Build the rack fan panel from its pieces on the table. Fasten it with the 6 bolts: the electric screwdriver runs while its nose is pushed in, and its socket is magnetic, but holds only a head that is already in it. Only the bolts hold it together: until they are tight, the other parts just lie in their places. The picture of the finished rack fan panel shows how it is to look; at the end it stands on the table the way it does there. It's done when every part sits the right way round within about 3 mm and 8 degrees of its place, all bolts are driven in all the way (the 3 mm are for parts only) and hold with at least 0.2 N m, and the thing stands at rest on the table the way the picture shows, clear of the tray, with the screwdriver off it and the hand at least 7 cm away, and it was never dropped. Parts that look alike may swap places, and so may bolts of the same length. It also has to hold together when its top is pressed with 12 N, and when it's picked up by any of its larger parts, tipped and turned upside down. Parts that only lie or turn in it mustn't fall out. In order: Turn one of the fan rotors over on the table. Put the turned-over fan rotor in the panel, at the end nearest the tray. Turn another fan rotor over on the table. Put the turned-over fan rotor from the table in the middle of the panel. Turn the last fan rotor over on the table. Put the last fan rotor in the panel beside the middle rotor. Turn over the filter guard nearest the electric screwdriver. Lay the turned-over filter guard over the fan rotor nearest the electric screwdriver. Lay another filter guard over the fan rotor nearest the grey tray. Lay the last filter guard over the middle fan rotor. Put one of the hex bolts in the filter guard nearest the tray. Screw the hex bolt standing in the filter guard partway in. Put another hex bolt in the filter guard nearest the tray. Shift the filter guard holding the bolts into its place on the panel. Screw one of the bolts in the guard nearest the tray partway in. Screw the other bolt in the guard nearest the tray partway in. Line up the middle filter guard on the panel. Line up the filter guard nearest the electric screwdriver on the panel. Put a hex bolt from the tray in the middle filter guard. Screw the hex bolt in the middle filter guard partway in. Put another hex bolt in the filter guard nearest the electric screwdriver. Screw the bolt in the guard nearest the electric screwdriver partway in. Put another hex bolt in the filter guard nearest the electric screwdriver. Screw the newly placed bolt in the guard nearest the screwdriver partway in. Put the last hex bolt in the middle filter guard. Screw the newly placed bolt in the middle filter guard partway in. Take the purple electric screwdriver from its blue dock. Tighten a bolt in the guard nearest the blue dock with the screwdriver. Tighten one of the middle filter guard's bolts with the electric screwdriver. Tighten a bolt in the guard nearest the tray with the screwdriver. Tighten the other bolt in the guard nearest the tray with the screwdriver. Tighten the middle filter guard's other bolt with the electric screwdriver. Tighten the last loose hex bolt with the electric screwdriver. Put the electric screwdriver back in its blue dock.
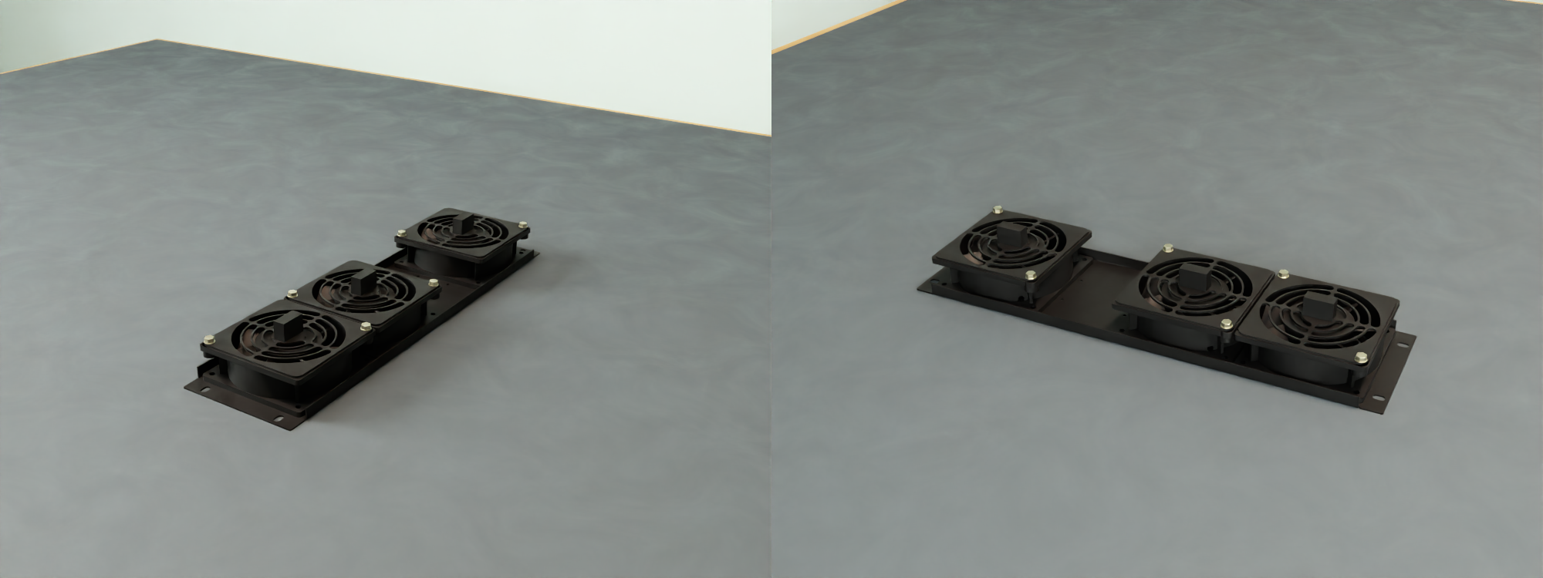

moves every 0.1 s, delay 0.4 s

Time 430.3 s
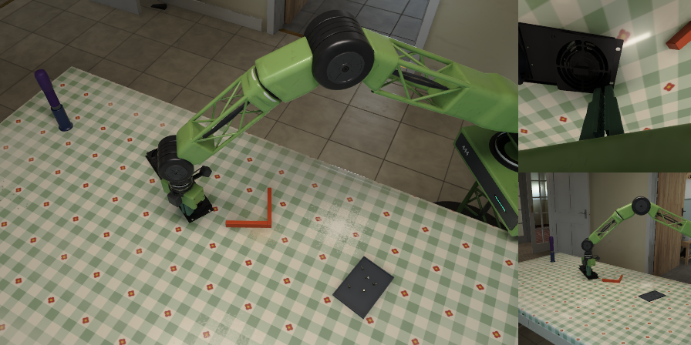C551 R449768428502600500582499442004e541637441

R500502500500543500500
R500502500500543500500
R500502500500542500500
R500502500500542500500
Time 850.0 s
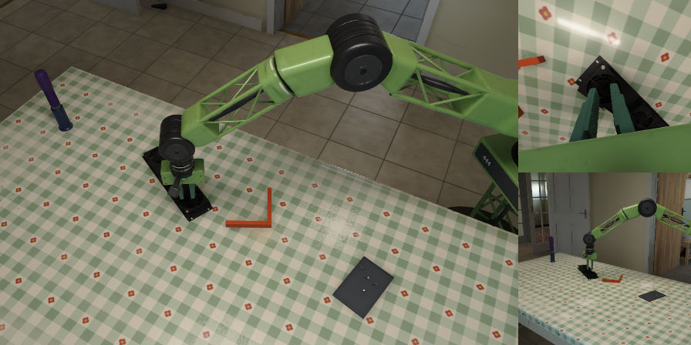C551 R450758434497600498401497487020e552640443

R501499506501466500500
R501499507501466500500
R501500506501465500500
R502500506501465500500
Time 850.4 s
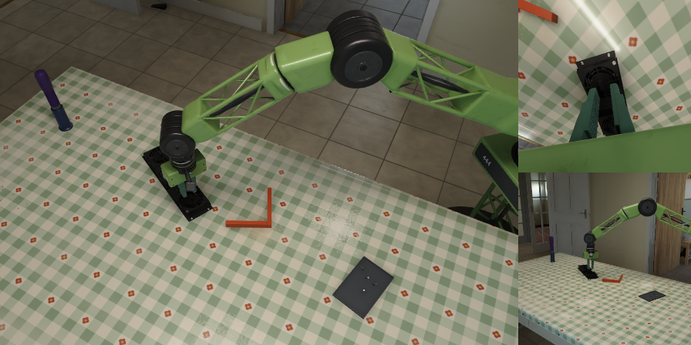C551 R451758437498600498420498441020e552639445

R502500506501466500500
R501501506501466500500
R501501506501466500500
R501502506501466500500
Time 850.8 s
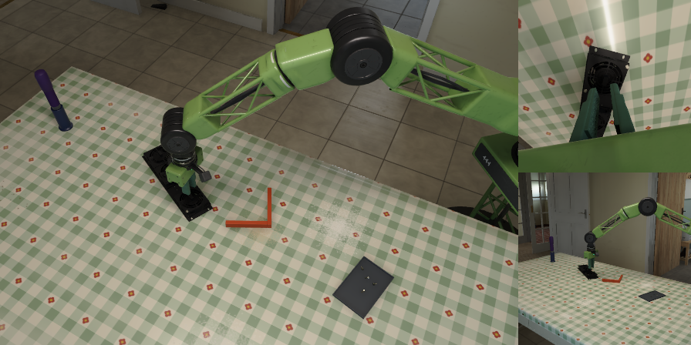C551 R451757440499600499460498408020e553639446

R501502506501466500500
R501503506501465500500
R501503507500465500500
R500503507500466500500
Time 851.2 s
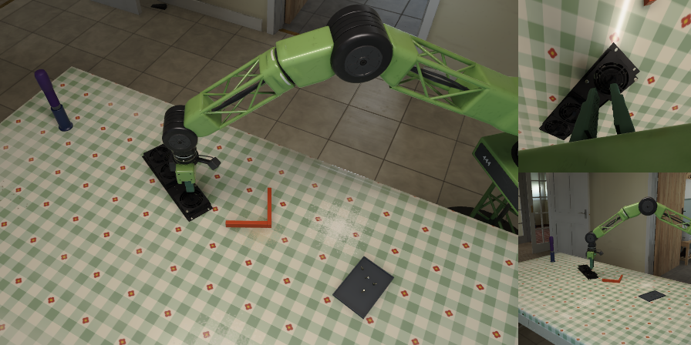C551 R452758443499600499509499400020e553638448

R501503507501466500500
R501503506501466499500
R501503505501466499500
R501504505501466500500
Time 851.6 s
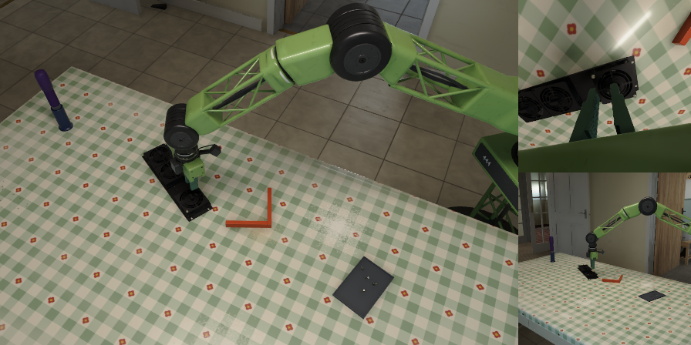C551 R452759446499600499558500418020e553638449

R501504505500466500500
R501504506500467500500
R501505505500472499500
R501505504501478499500
